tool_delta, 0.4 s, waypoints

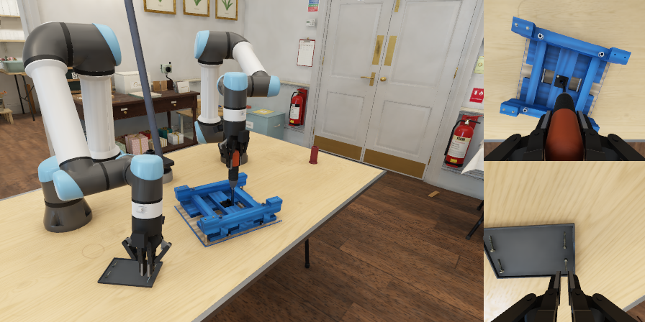R -231 573 632, -3 98 -18, 99 1 -13, 10. L -12 402 976, 1 100 -1, 68 0 73, 36. Camera 624, 1 38 92, 100 -4 0

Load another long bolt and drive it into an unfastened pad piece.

R502500503 L501501505500500500465
